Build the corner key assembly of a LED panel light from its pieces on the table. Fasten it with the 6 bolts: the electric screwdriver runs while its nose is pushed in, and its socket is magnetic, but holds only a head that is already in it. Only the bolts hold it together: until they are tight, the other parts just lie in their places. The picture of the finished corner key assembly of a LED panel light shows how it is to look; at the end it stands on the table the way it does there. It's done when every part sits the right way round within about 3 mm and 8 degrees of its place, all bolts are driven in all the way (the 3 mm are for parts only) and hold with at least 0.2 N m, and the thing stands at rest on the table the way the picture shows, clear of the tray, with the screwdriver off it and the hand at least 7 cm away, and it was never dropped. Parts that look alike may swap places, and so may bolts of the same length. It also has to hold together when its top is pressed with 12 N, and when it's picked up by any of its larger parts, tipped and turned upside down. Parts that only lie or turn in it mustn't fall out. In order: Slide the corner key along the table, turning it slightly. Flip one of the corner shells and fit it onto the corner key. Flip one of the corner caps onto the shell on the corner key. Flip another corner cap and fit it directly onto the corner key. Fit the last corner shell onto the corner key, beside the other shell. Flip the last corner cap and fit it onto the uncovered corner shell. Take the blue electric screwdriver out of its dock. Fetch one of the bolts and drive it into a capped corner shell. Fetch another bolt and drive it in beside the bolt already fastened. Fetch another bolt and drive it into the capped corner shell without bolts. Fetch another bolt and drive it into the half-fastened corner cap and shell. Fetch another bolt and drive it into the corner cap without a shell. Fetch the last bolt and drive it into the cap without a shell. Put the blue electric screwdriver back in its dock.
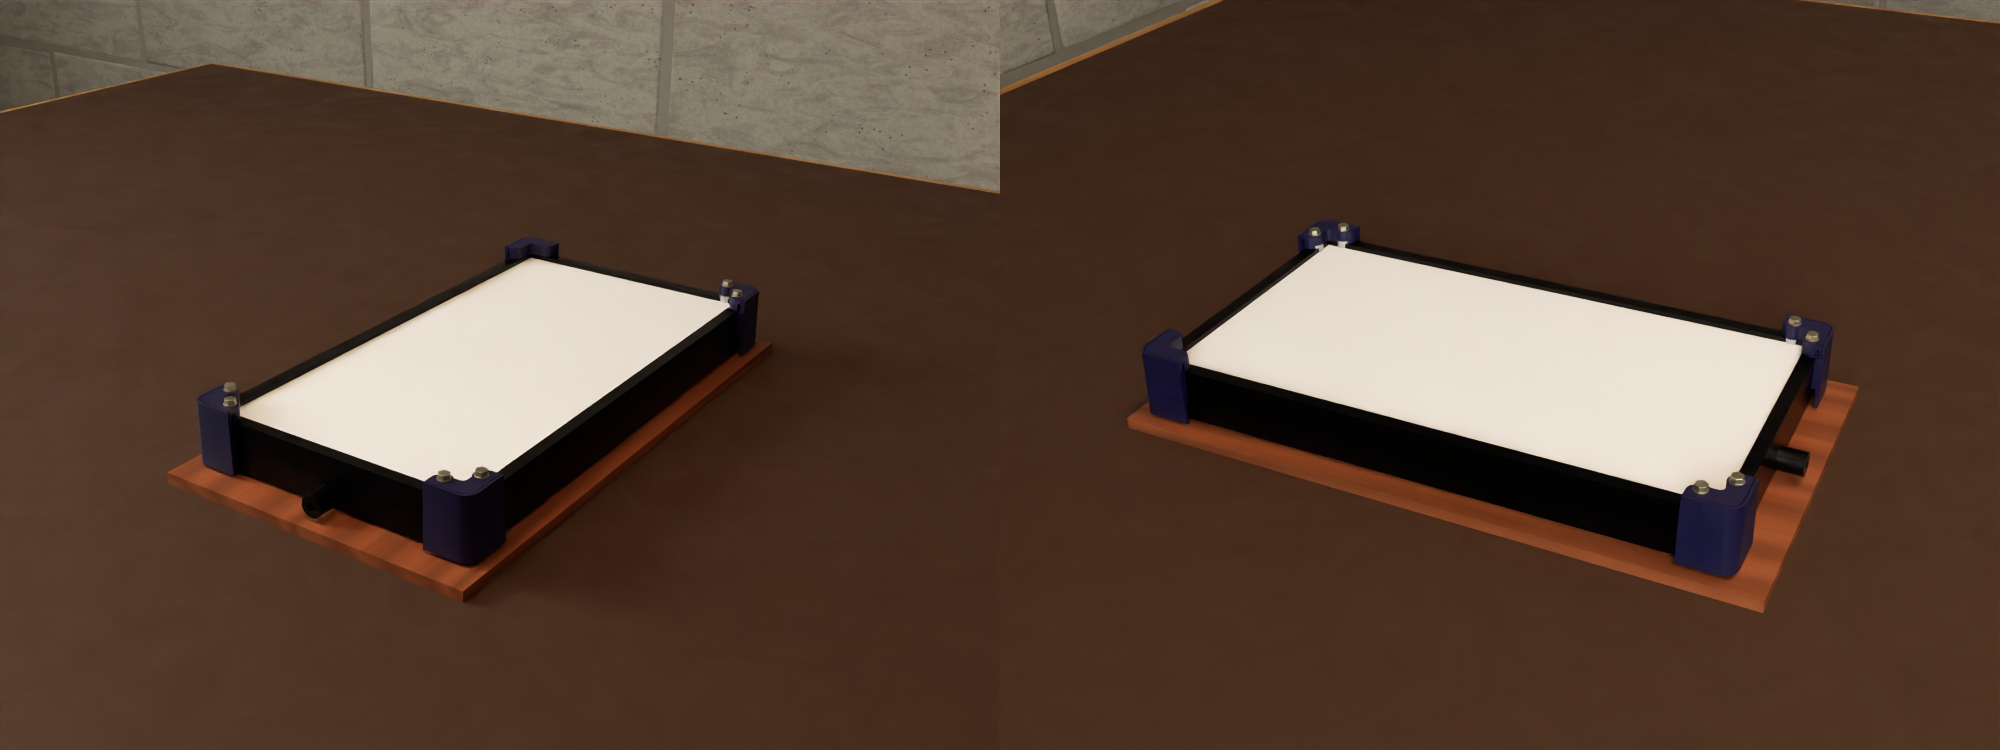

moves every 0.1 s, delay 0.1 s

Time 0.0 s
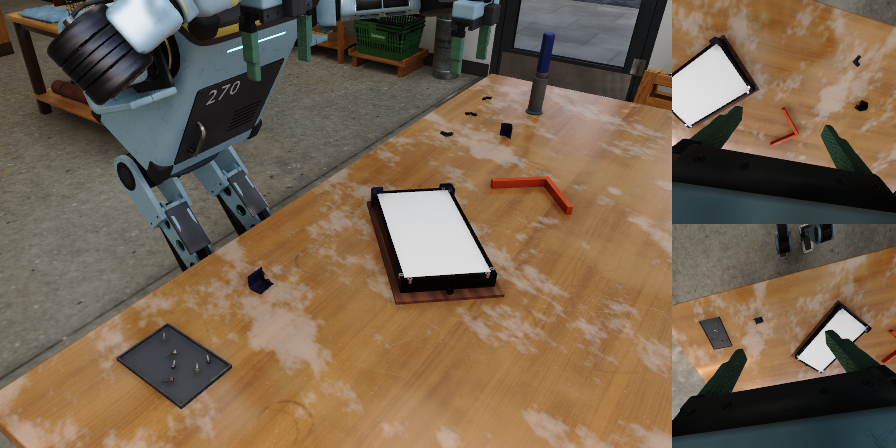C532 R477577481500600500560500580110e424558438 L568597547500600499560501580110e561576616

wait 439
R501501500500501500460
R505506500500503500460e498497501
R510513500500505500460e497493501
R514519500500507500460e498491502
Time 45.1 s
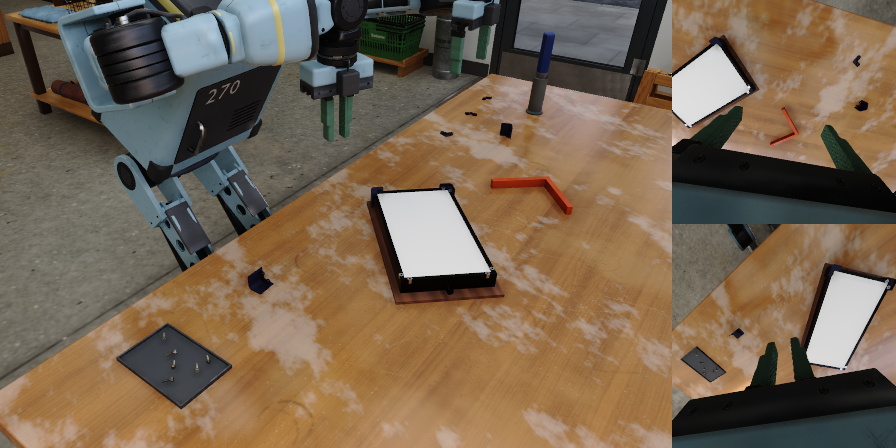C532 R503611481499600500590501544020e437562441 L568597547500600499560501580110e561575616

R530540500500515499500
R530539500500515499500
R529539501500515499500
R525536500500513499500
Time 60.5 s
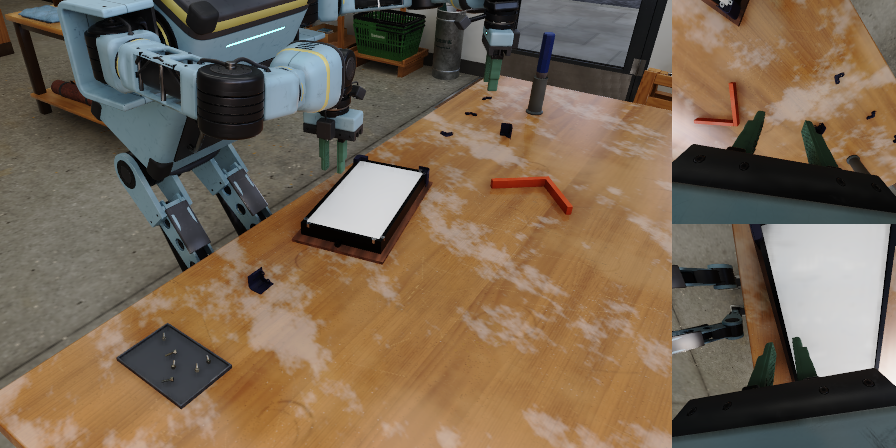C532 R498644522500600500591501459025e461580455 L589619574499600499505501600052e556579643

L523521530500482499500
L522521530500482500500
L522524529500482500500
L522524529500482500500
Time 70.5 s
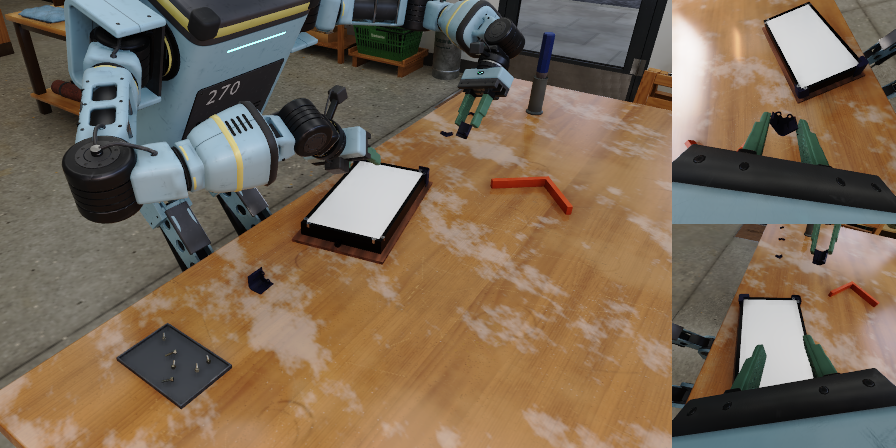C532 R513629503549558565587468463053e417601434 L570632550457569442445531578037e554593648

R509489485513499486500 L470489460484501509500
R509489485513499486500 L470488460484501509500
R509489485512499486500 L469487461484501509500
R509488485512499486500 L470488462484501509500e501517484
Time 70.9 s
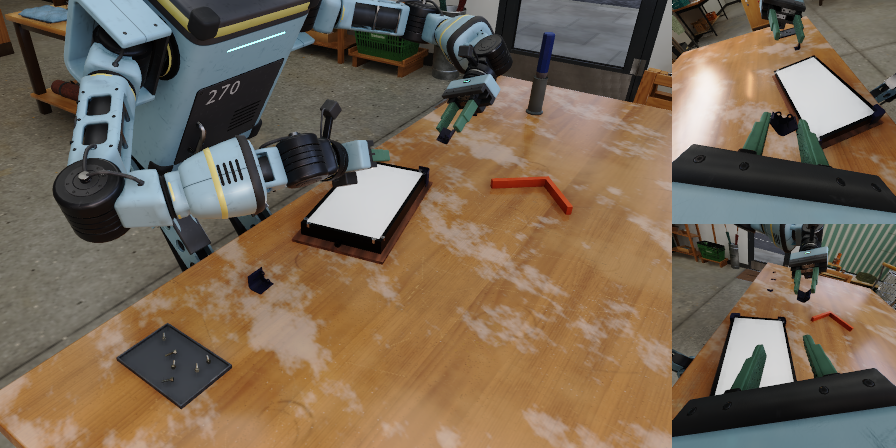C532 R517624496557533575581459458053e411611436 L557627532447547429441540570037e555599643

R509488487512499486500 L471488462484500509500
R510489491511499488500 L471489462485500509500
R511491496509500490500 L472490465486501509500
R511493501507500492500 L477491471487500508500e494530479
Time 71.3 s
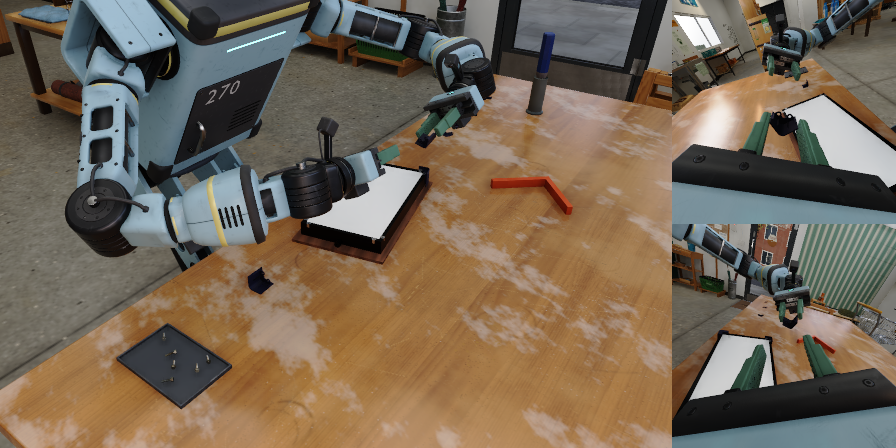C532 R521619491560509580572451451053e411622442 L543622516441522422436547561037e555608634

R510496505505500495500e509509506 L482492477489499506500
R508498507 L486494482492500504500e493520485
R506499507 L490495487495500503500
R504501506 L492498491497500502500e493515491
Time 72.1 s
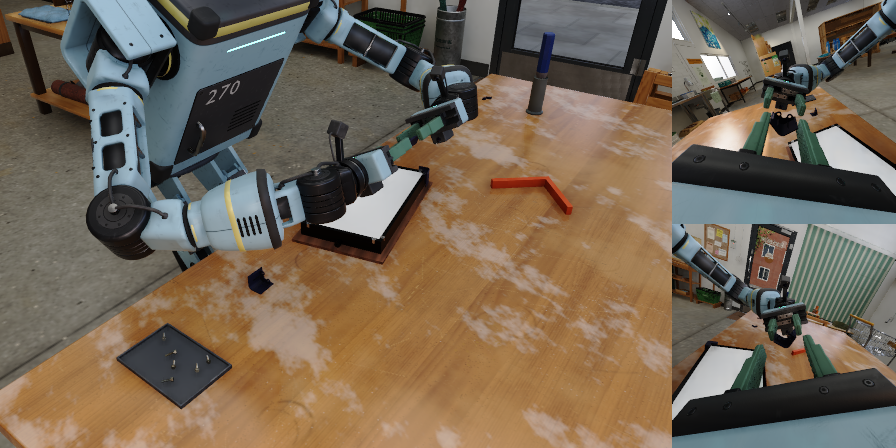C532 R526618494560500580569450448053e417626445 L534618504440501420431550552037e550623623

hold
hold
hold
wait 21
R503500503
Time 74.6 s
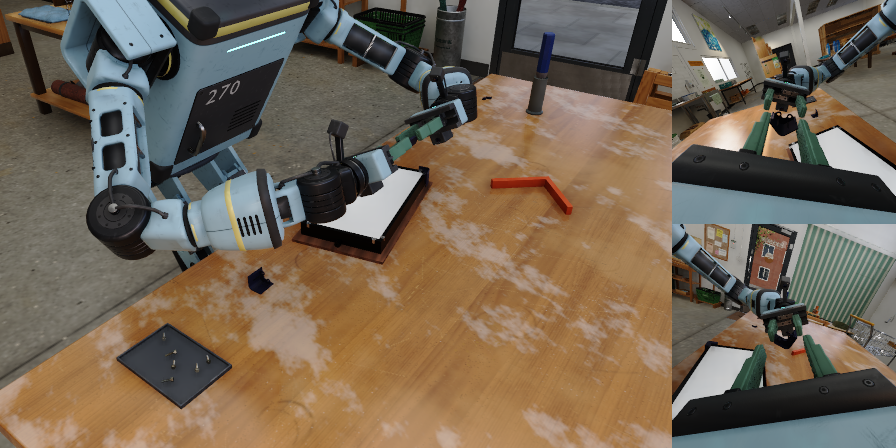C532 R526618495560500580569450448053e417626445 L533618503440500420430550552037e550624622

R507500507
R508501508
R507501507
R505500505
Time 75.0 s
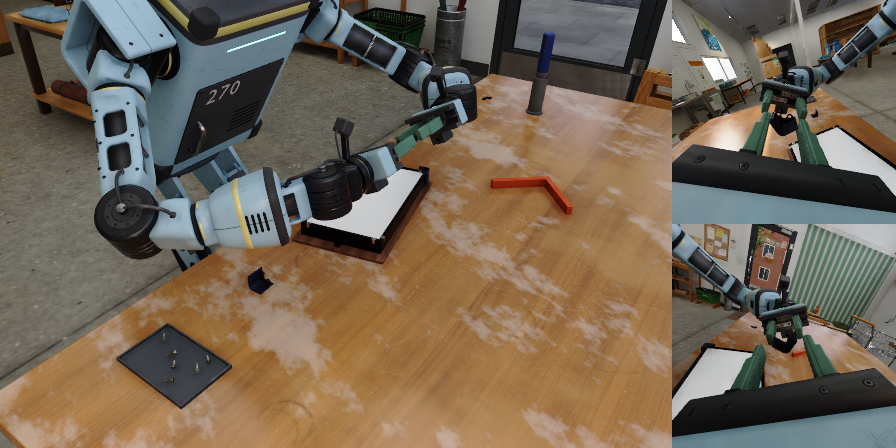C532 R529618497560500580569450448053e419627446 L533618503440500420430550552037e550624622

R504500504
R502500503
R501500502
hold
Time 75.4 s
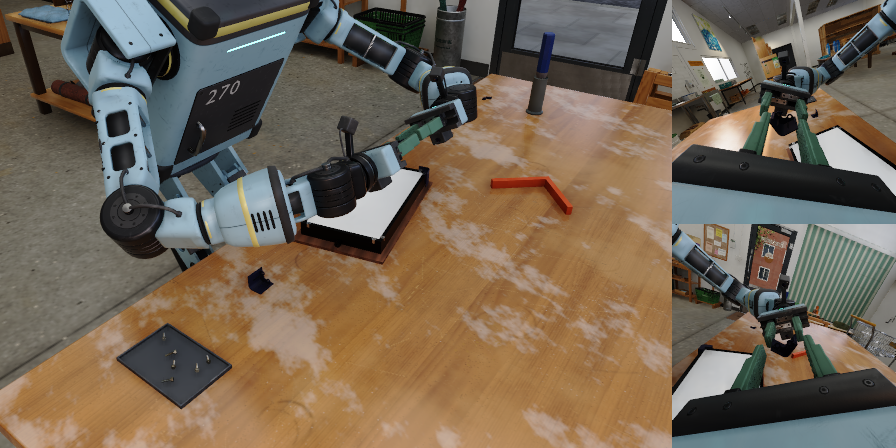C532 R530618499560500580569450448053e421627447 L533618503440500420430550552037e550624622

R501500500
R501500500500500499497
R500500500
R499500500500500500497
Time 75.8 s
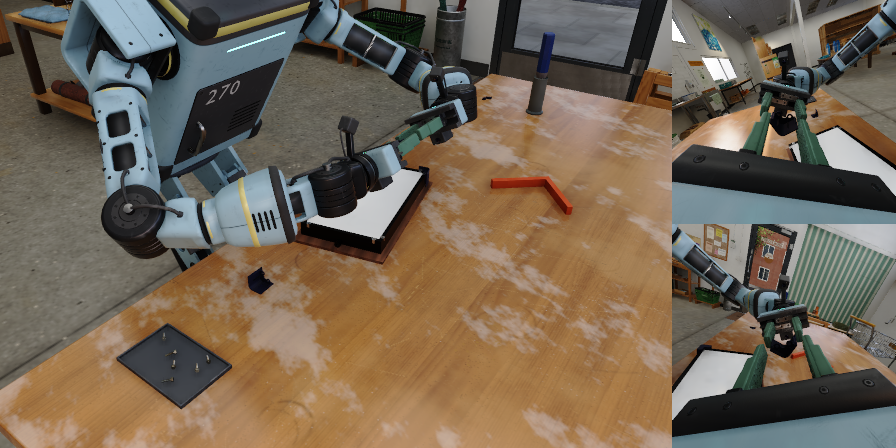C532 R530618499560500580569449448050e421627447 L533618503440500420430550552037e550624622

hold
R500500500500500500497
hold
R500500500500500500497
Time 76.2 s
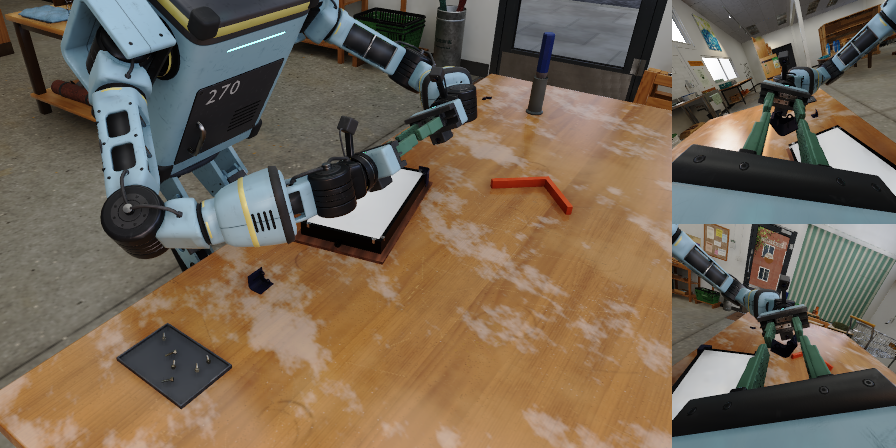C532 R530618499560500580569449448044e421627447 L533618503440500420430550552037e550624622

hold
R500500500500500500497
hold
R500500500500500500497
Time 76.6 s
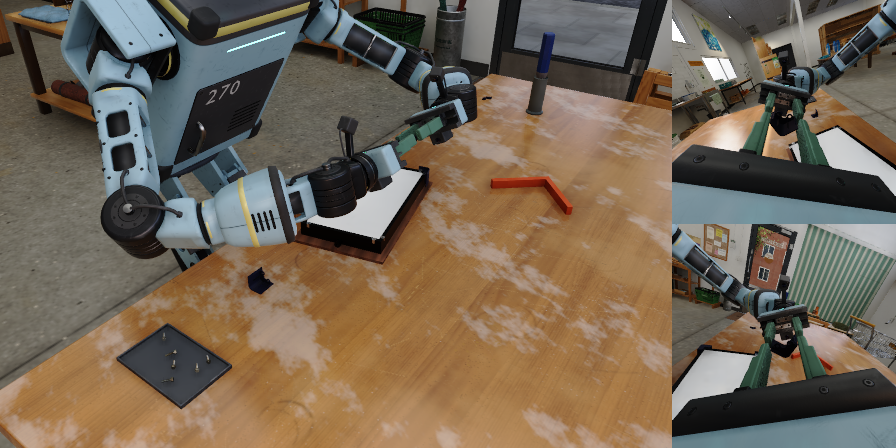C532 R530618499560500580569449448037e421627447 L533618503440500420430550552037e550624622

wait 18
L500500500500500500519
hold
hold
hold
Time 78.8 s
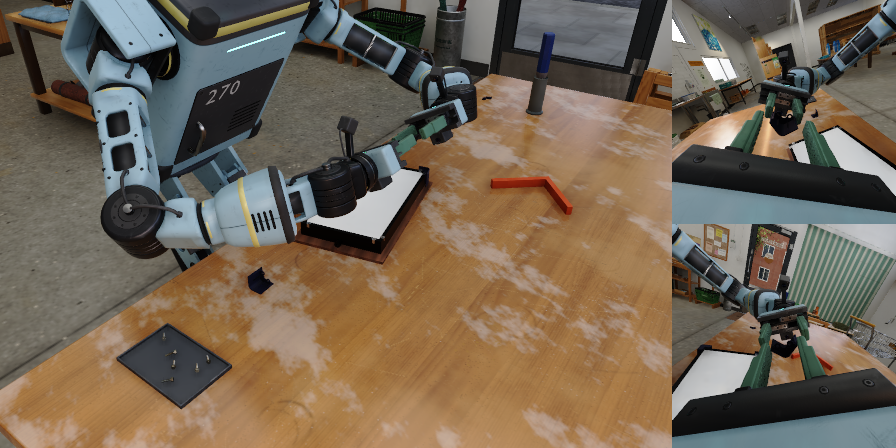C532 R530618499560500580569449448036e421627447 L533618503440500420430550552056e550624622

hold
L503500504
L507500510
R497500496 L511500515
R493501490499500501500 L513500518
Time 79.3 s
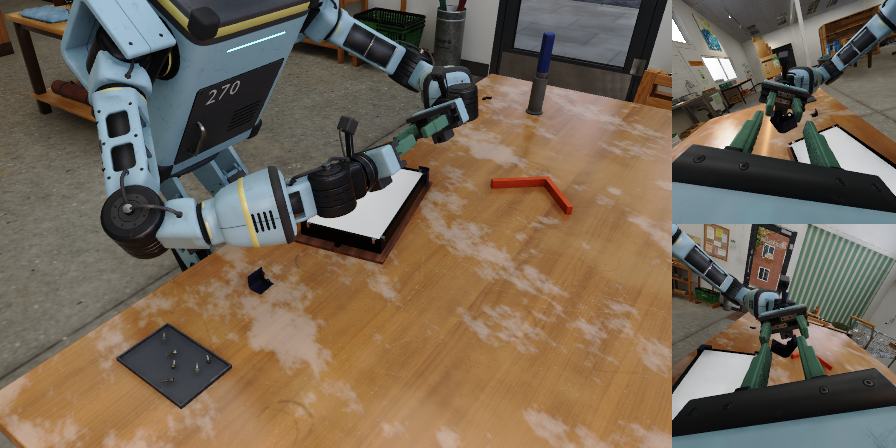C532 R530618499560500580569449448036e421627447 L535618506440500420430550552056e549624625

R492503487495500502500 L511500515e497503511
R494505488491500503500 L508500511
R496507490488500504500 L504500506
R497508492486499505500
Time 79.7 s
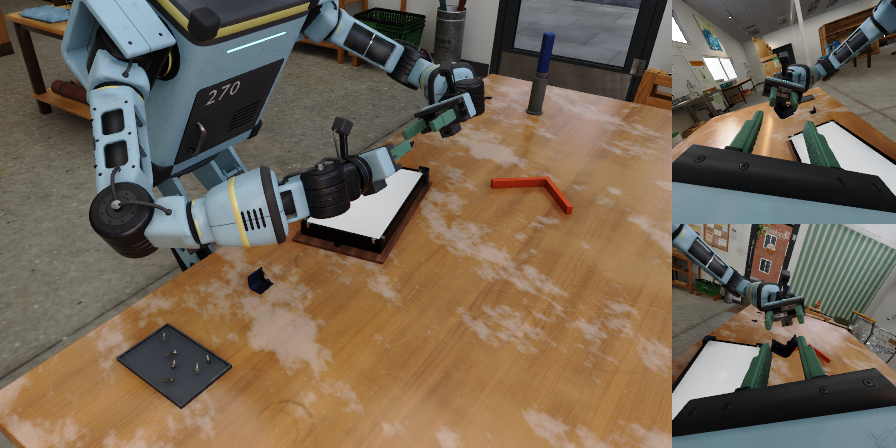C532 R527619494560507580570448452036e418624444 L539618511440500420430550552056e549625628

R498510492484499506500
R498510491483499507500
R498510490482498507500
R498510490482498506500
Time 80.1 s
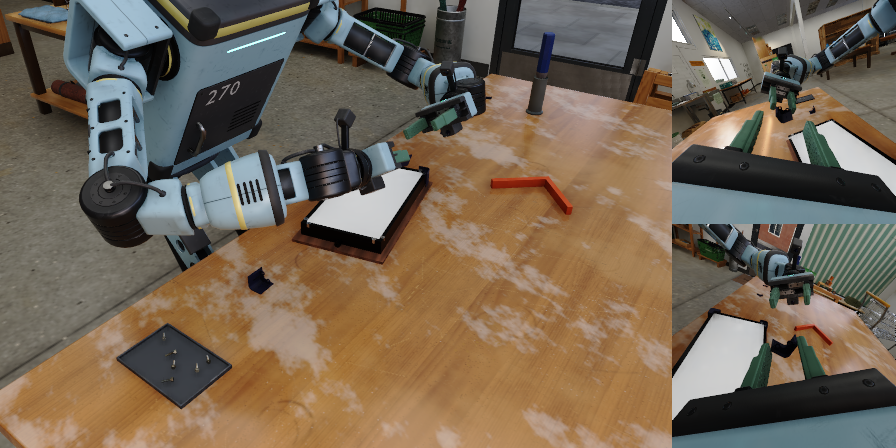C532 R526623491557531576576445465036e419614439 L540618512440500420430550552056e549624629

R498510491483498507500
R498509491483497507500
R498509490483497507500e511477497
R498509490483497507500
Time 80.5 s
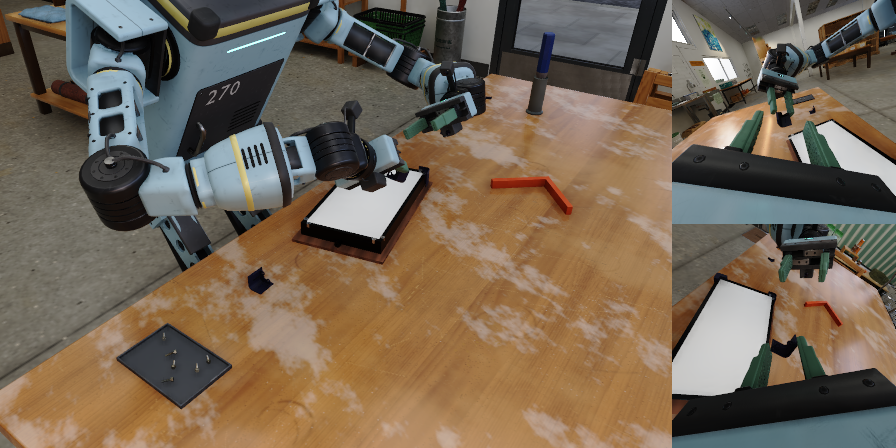C532 R525628486550555566582446483036e422605436 L540618512440500420430550552056e549624629

R497508490483496508500
R497509490484496508500
R497509489484496508500
R497509489484496508500
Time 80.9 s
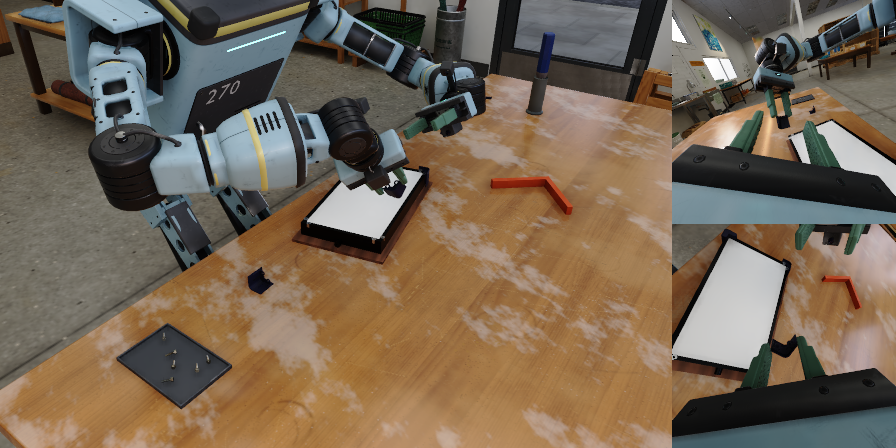C532 R524631482540576552588453500036e428596436 L540618512440500420430550552056e549624629

R497508489484495508500 L500500500
R496507490484495508500
R496507490484495509500
R497507490484495509500
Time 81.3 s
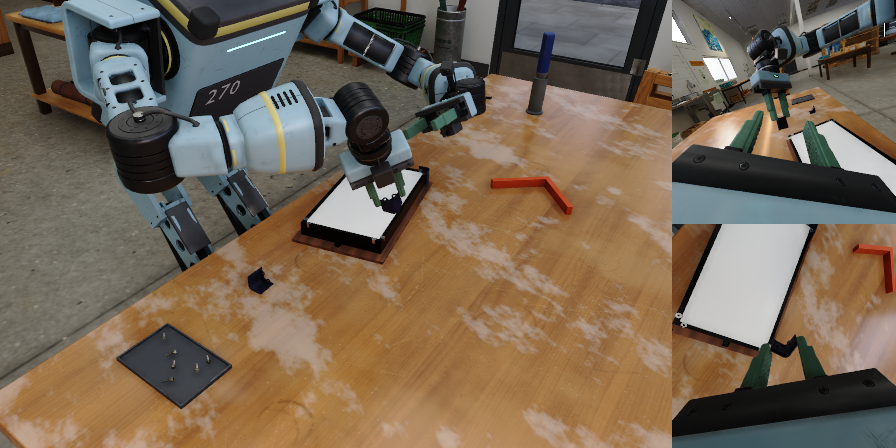C532 R523635477526590534593467517036e434590438 L540618512440500420430550552056e549624629

R497507489485495509500
R496508489485495510500
R496511490486495509500e517489509
R496514493488496508500
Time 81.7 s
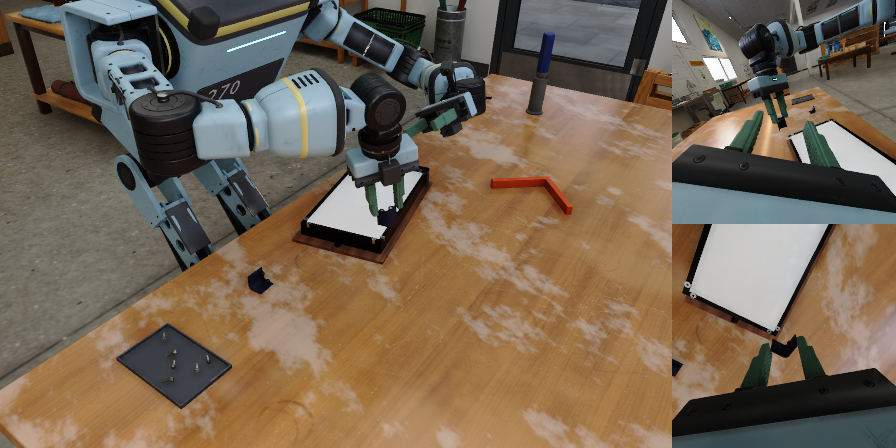C532 R521638472510599514595486529036e442585441 L540618512440500420430550552056e549624629

R497515496492497506500
R498517499495498504500
R498515500
R499512501
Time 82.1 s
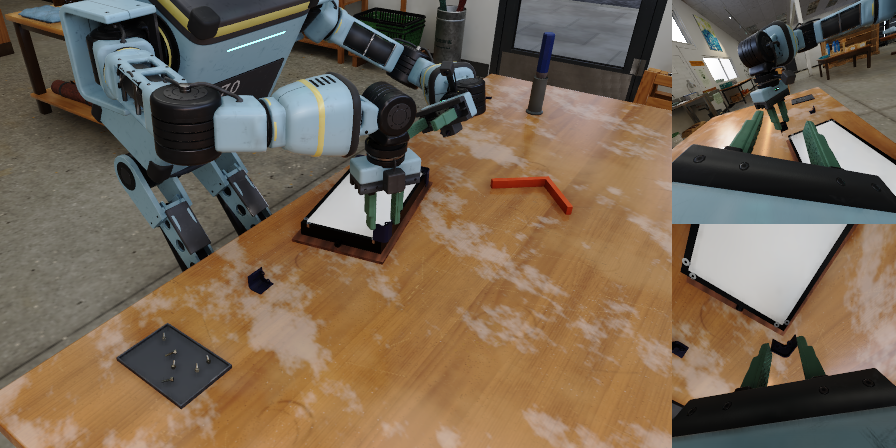C532 R520645470500600501594499535036e447584444 L540618512440500420430550552056e549624629

R499509501
R500506501
R500504501
R500503501
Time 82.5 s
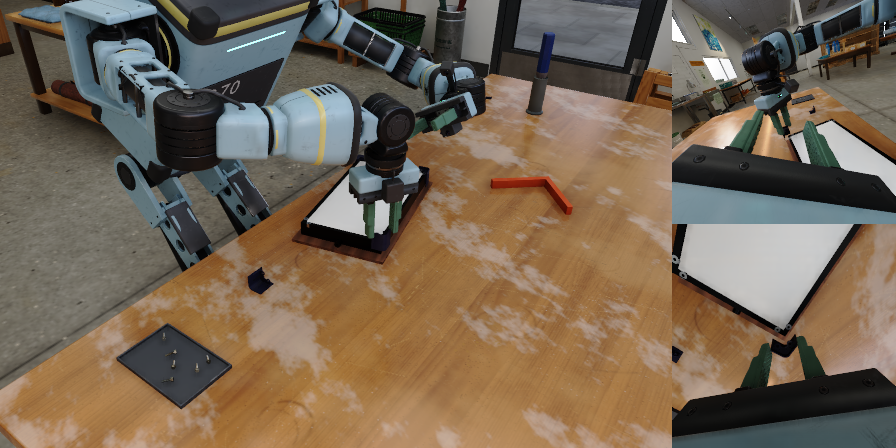C532 R519649470500600500594500535036e447586444 L540618512440500420430550552056e549624629

hold
hold
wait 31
R500502502
R499506505
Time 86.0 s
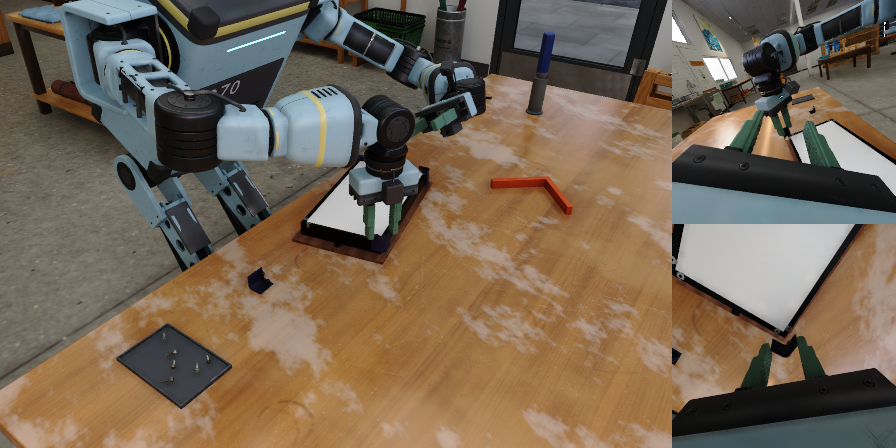C532 R519650471500600500594500535036e447587444 L540618512440500420430550552056e549624629

R499509507500499500500
R499508507
R499505505
R499503503
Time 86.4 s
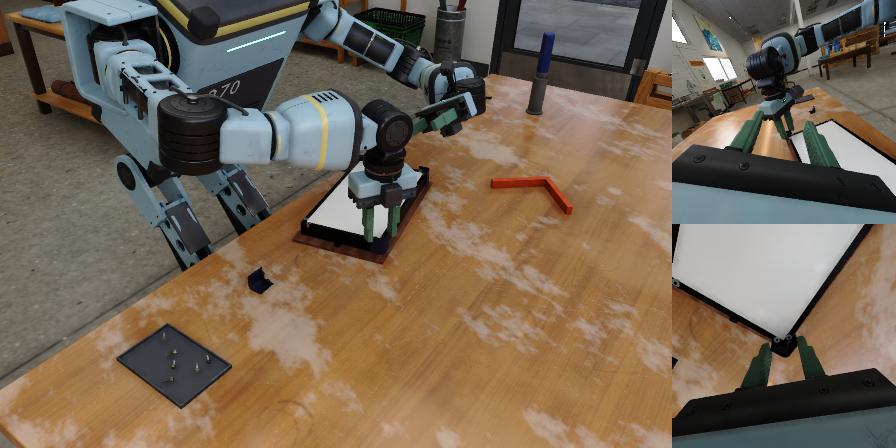C532 R519653473500600500593500536036e448589445 L540618512440500420430550552056e549624629

R499502503
R499501503
hold
hold
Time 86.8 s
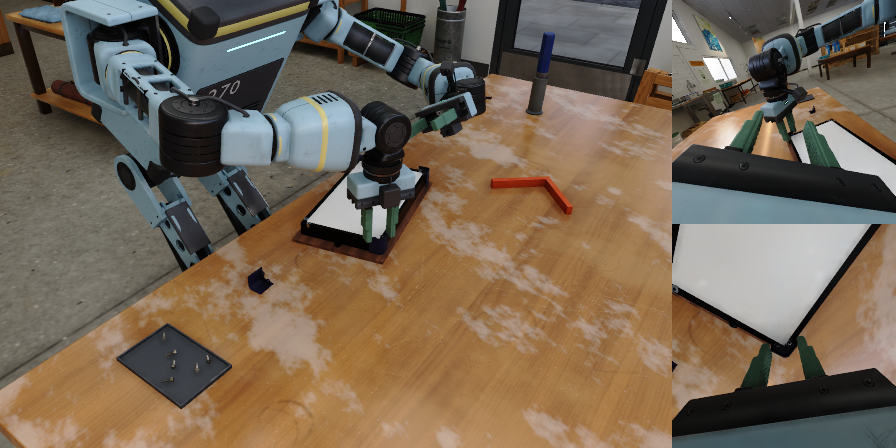C532 R519654474500600500593500536036e448589445 L540618512440500420430550552056e549624629

R500500501500500500511
hold
hold
hold
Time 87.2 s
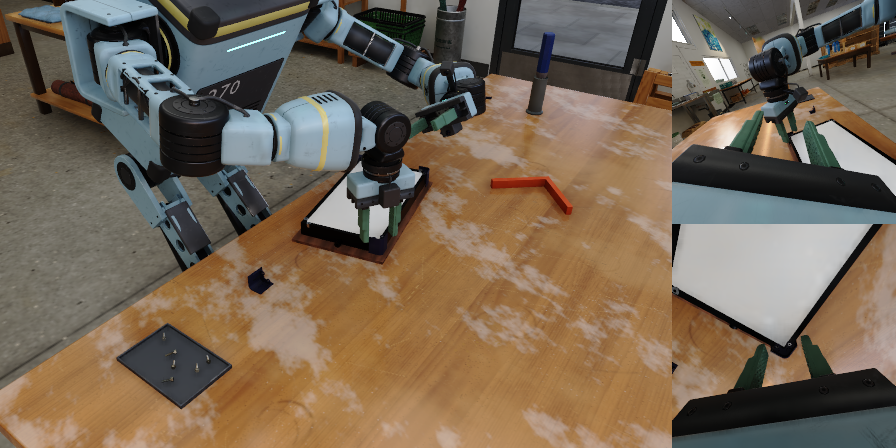C532 R518654475500600500593500536047e448589445 L540618512440500420430550552056e549624629

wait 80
L500500500500500500497
R500495500 L501501503501500498500
R499488500 L503503508502500496497
R499481501 L504505514504500494500
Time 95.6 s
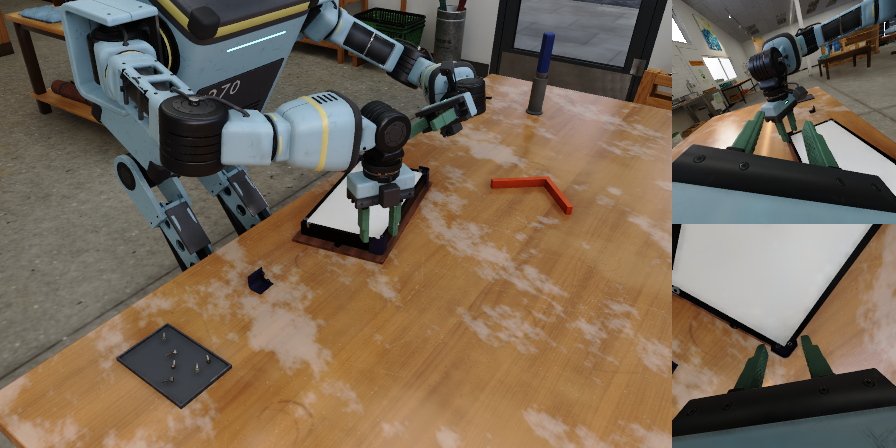C532 R518653475500600500593500536047e448588445 L540618513440502420431551552050e549623630

R500478501 L505507519505500492497
R500480500 L508509525506501489500
R500486500 L510511529508501487497
R500492500 L511512532509502485500
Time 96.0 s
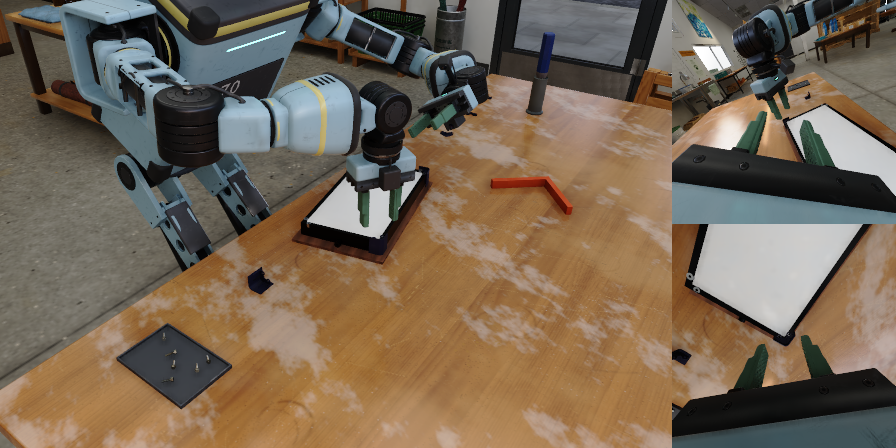C532 R518645475501600500593500536047e447585444 L543621520441514420438555556047e550619637

L511512534509502484497
L512512535510502485500
L513512535510503485497
L513512534510504485500
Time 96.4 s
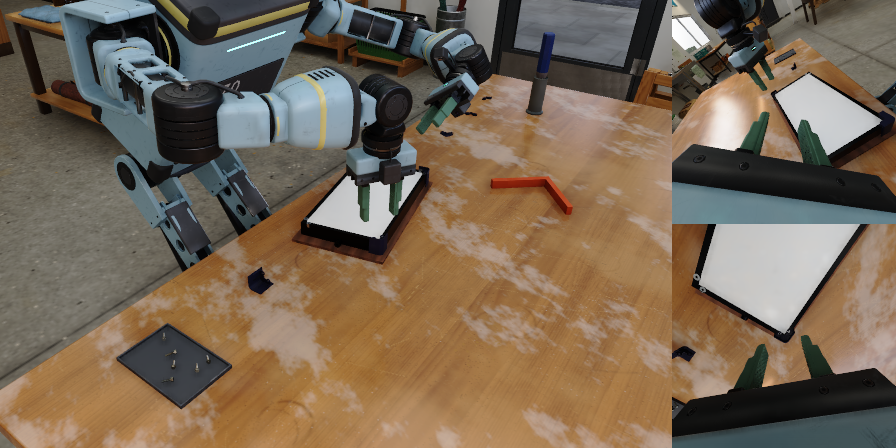C532 R518643475500600500593500536047e447584444 L548626535445538425452559565041e550609648

L512512535510504485497
L512512536510504485500
L512512536511505485497
L513512536511505486500
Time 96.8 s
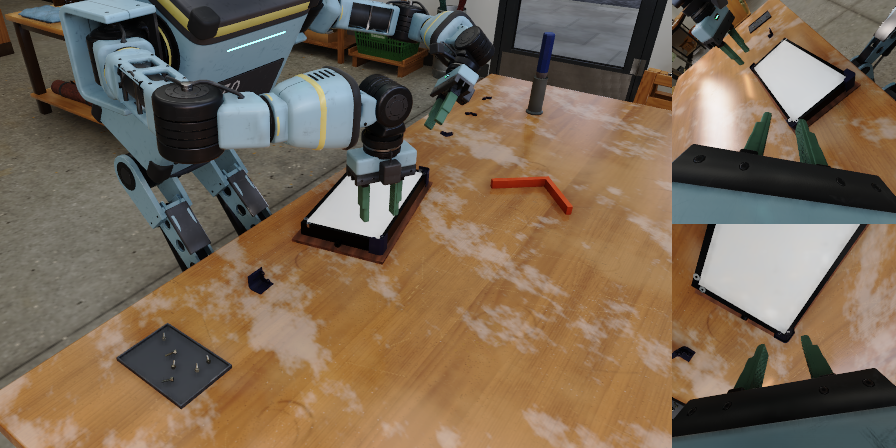C532 R518643475500600500593500536047e447584444 L553631551453560436470558576035e548602656

L513512536511506486497
L513511537511506486500
L514511537511506486497
L513511537512506487500
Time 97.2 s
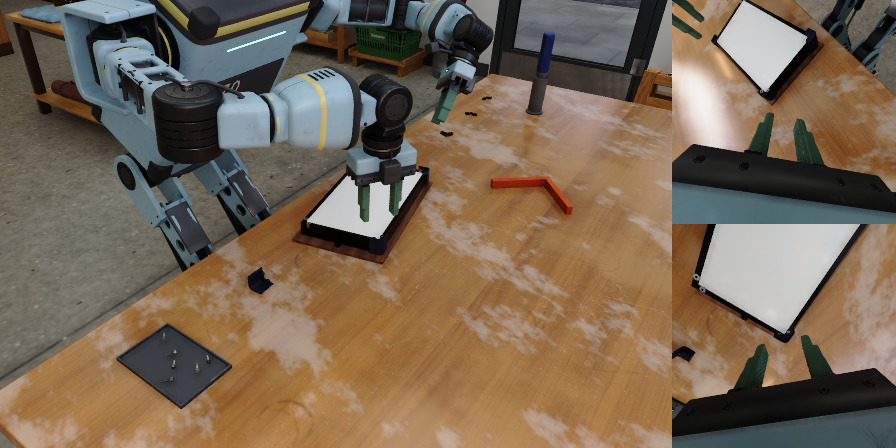C532 R518643475500600500593500536047e447584444 L559637567464579450489549586029e545596663

L513510537512506488500
L513510537512506487500
L512510536512507488500
L513510536512507488500
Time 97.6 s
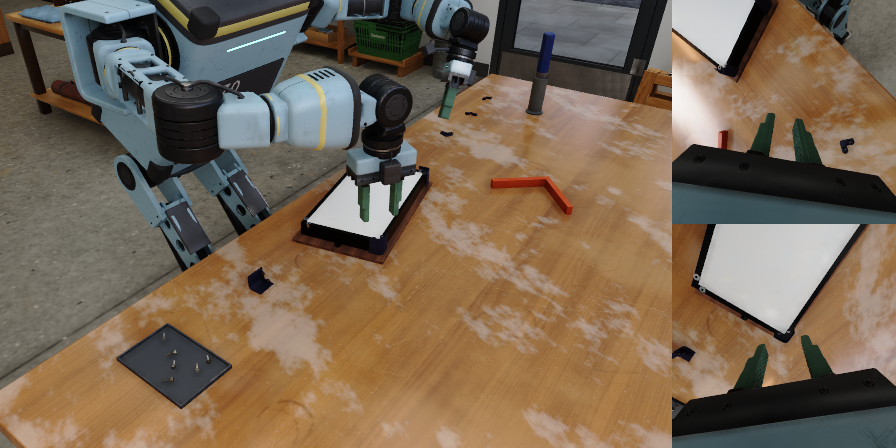C532 R518643475500600500593500536047e447584444 L565641583477592468505534594026e541591669

L513510537513507488503
L512510535513507490500
L510510530511506492497
L508510523508504493500
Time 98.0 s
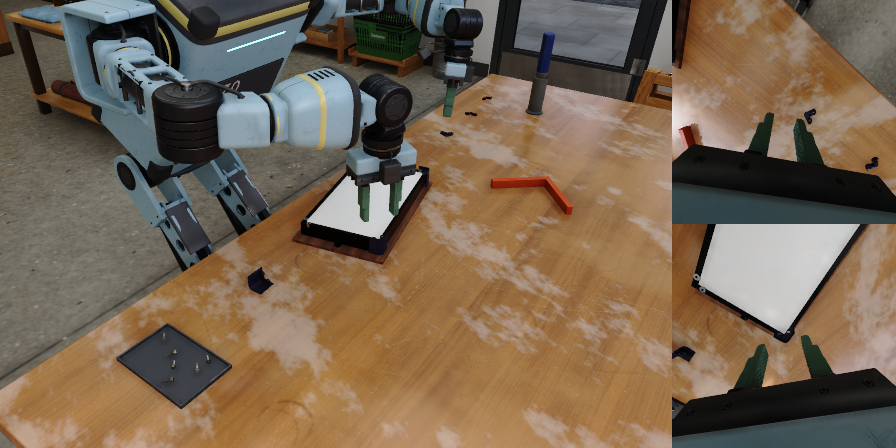C532 R518643475500600500593500536047e447584444 L571646599492599488520513597029e538587673

L506509518506503495500
L505509512505502497500
L503509507503501498500
L501508503
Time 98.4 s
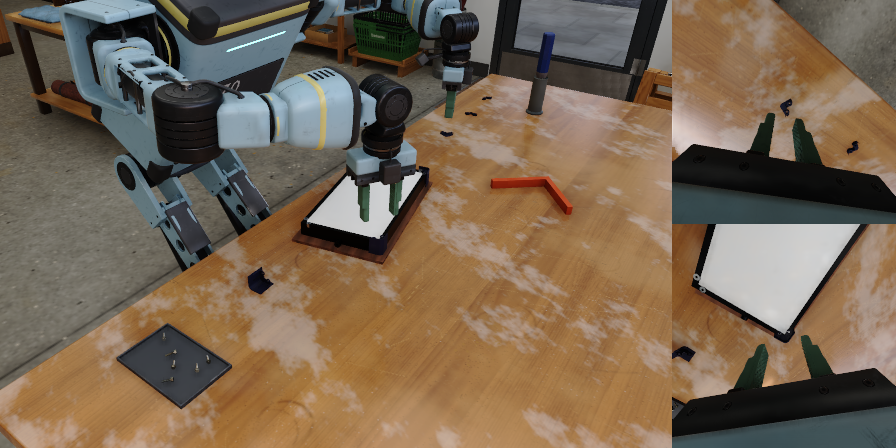C532 R518643475500600500593500536047e447584444 L574650607499600498526502597026e536586675

L500506501500500499503
L500504500
L500503500500500500497
hold
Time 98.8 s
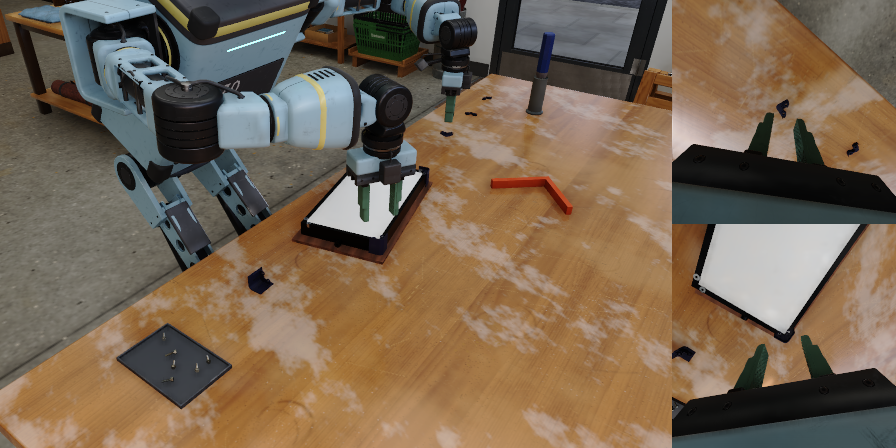C532 R518643475500600500593500536047e447584444 L574653608501600499526501597029e536586675

hold
hold
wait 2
L500500500500500500503
hold
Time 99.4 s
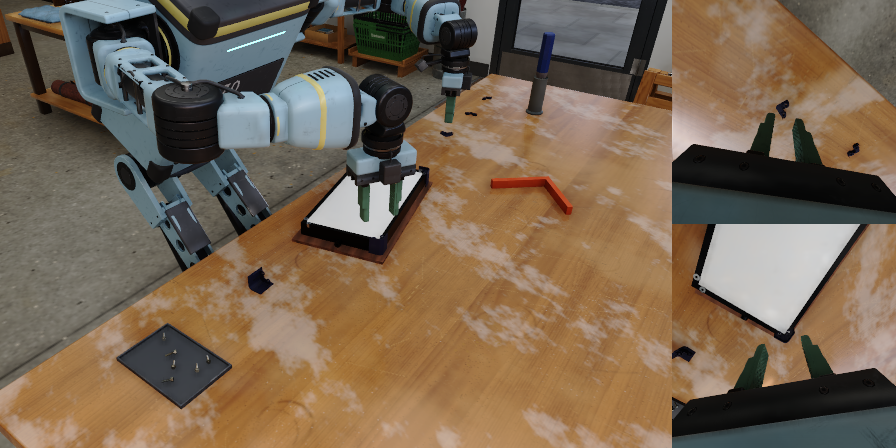C532 R518643475500600500593500536047e447584444 L574653608500600499526501597027e536586675

L500500500500500500497
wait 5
L500500500500500500503
hold
hold
hold
L500500500500500500503
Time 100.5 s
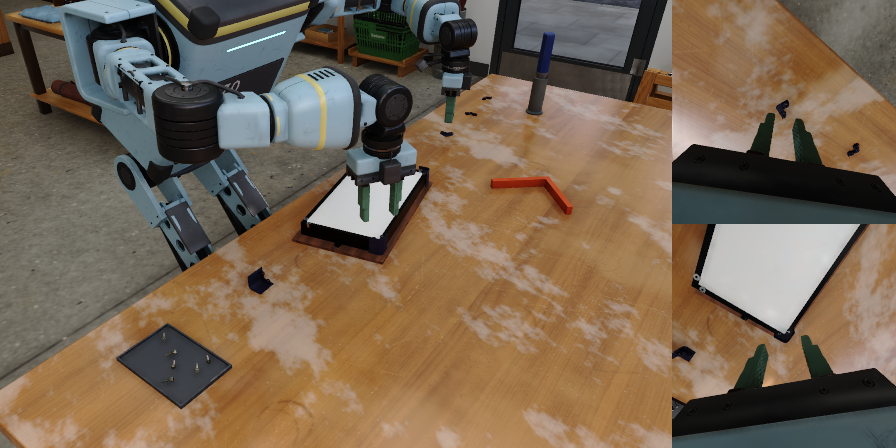C532 R518643475500600500593500536047e447584444 L574653608500600499526501597026e536586675

L500500500500500500503
L500500500500500500497
hold
hold
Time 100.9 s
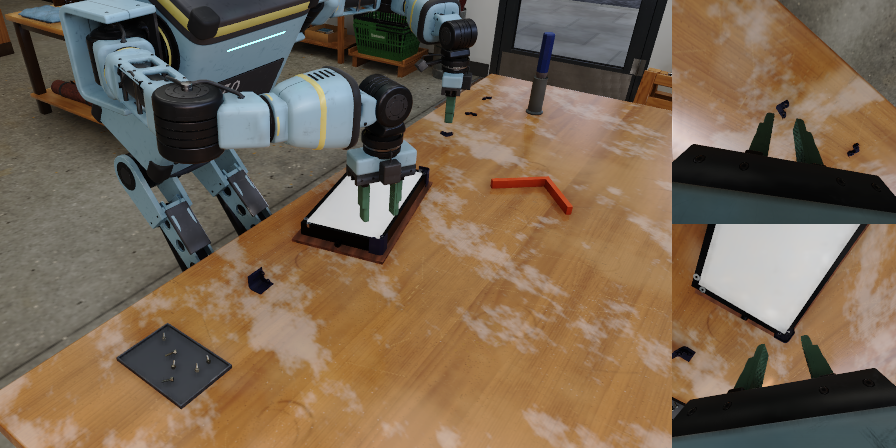C532 R518643475500600500593500536047e447584444 L574653608500600499526501597026e536586675

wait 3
L500500500500500500503
hold
L500502500
L499508500500501500497
L499514499
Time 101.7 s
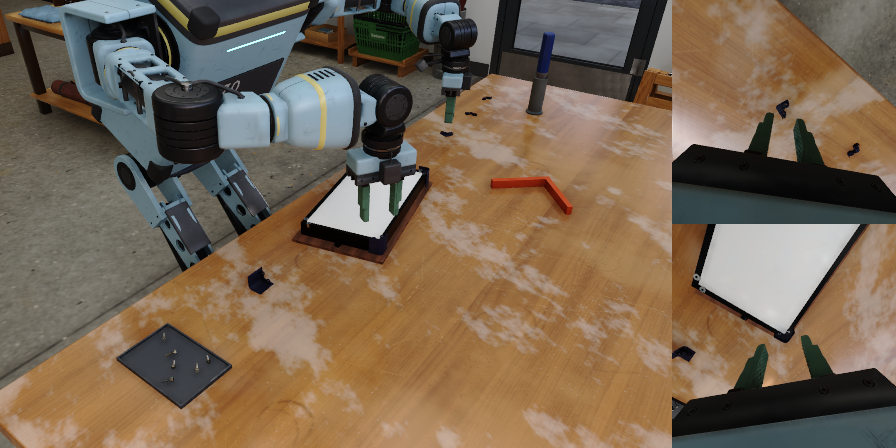C532 R518643475500600500593500536047e447584444 L574654608500600499526501597028e536587675

L499515499501501501500
L499515500
L499512501
L499509500
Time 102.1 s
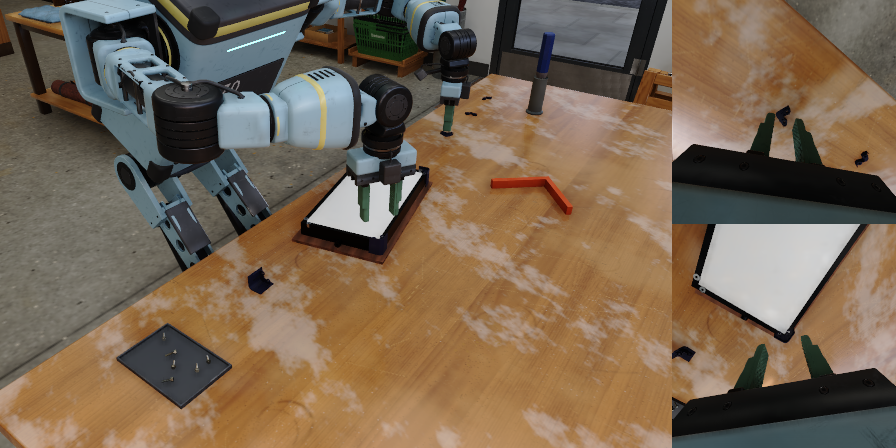C532 R518643475500600500593500536047e447584444 L574660608499600500527500596026e537589673

L500506500500500499503
L500504500
L500503500500500500497
L500502500
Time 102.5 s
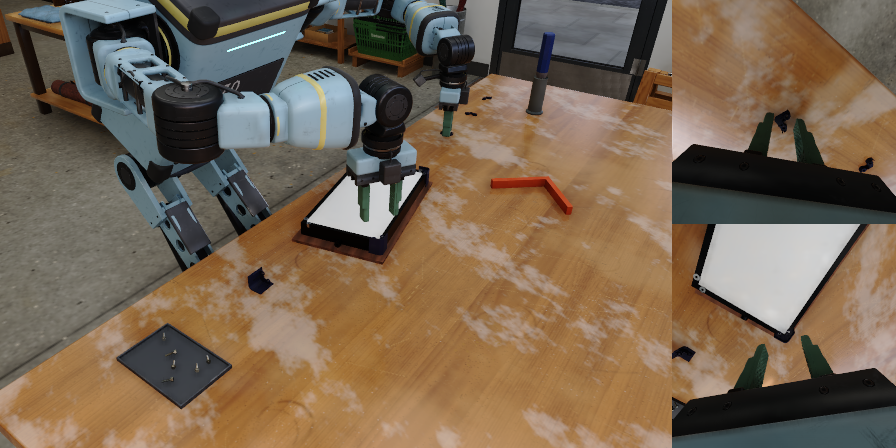C532 R518643475500600500593500536047e447584444 L574663608500600500527500596029e537589673

L500501500
L500500500500500500497
hold
L500500500500500500497
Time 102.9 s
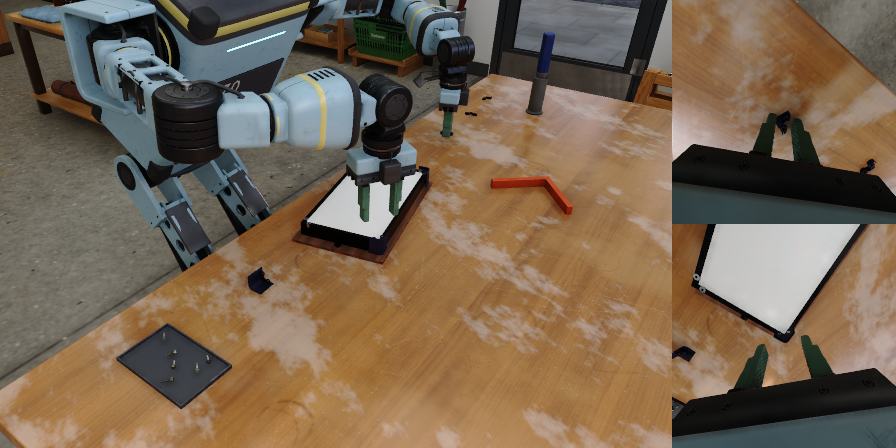C532 R518643475500600500593500536047e447584444 L574663608500600500527500596023e537590673

hold
L500500500500500500497
hold
L500500500500500500497
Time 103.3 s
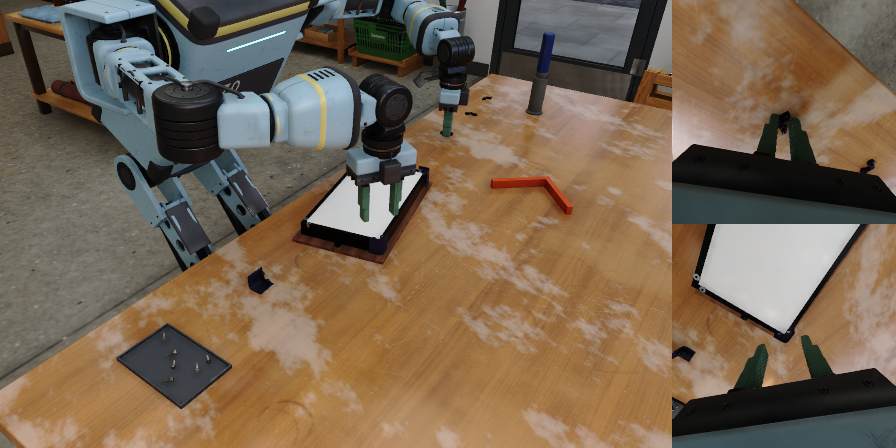C532 R518643475500600500593500536047e447584444 L574663608500600500527500596017e537590673

hold
L500500500500500500497
hold
hold
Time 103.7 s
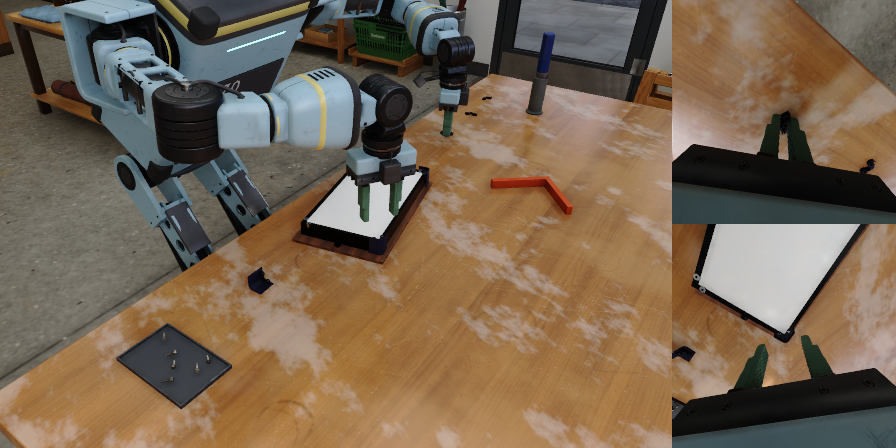C532 R518643475500600500593500536047e447584444 L574663608500600500527500596012e537590673

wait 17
R500500500500500500503 L500499500
R500499501502499499500 L500493500
R499498503504498497497 L500485499499500500500
R498497504506497495500 L498477495498499501500
